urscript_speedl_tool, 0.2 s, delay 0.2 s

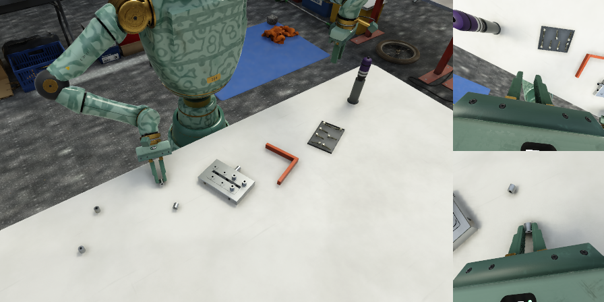R -222 893 687, 22 72 -66, -95 0 -32, 15. L 391 644 1037, 0 100 1, -63 1 -78, 24. Base. Camera 911, 0 74 67, 100 0 0

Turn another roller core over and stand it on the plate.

speedl(in_tool([-0.001, -0.001, -0.001, 0.00, 0.02, 0.00]), a=5) # right
rq_move(183) # right
speedl(in_tool([0.000, 0.000, 0.000, 0.00, 0.00, 0.00]), a=5) # left
rq_move(199) # left
set_base([0.000, 0.000, 0.00])
